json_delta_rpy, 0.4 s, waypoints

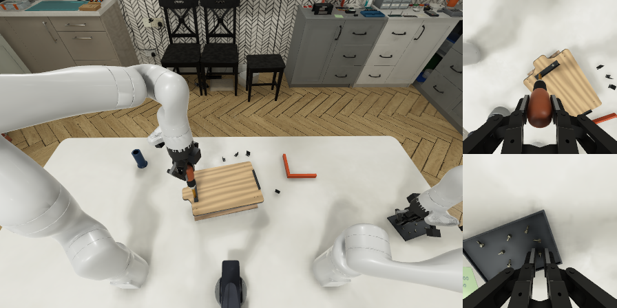R 226 -670 789, 0 0 -100, 8 100 0, 12. L 305 138 1023, 0 0 -100, 90 -43 0, 34. Camera -84 -1 1581, 63 -1 -77, -1 -100 0

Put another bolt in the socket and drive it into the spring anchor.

{"right": {"position": {"x": 0.4, "y": -0.5, "z": 0.4}, "rotation": {"roll": 0.2, "pitch": 0.0, "yaw": 0.0}}, "left": {"position": {"x": -1.0, "y": 1.2, "z": -4.5}, "rotation": {"roll": -0.2, "pitch": 0.0, "yaw": 0.0}, "grip": 0.00}}
